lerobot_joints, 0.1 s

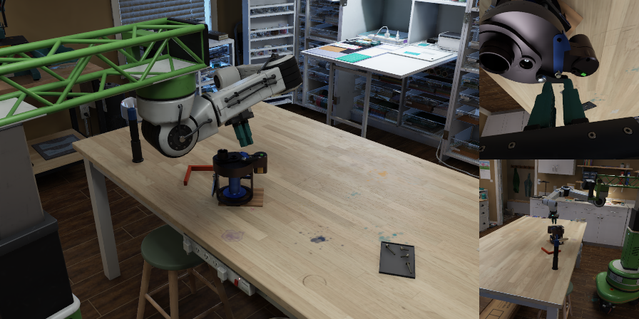R joints 14 102 -107 88 -83 100 -14, 761 156 211, -5 -45 -89, 100 -10 -1, 16. Torso joints 396. Base. Camera -337 -894 896, 64 63 -44, 69 -72 -2
{"j1.pos": 13.8, "j2.pos": 101.9, "j3.pos": -107.3, "j4.pos": 88.0, "j5.pos": -82.6, "j6.pos": 99.5, "j7.pos": -13.6, "grip.pos": 17, "t1.pos": 396.5, "forward.pos": 0.0, "left.pos": 0.0, "turn_left.pos": 0.0}

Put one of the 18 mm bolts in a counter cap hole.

{"j1.pos": 13.6, "j2.pos": 102.3, "j3.pos": -107.0, "j4.pos": 87.7, "j5.pos": -82.1, "j6.pos": 99.9, "j7.pos": -13.8, "grip.pos": 17, "t1.pos": 396.5, "forward.pos": 0.0, "left.pos": -0.1, "turn_left.pos": 0.0}
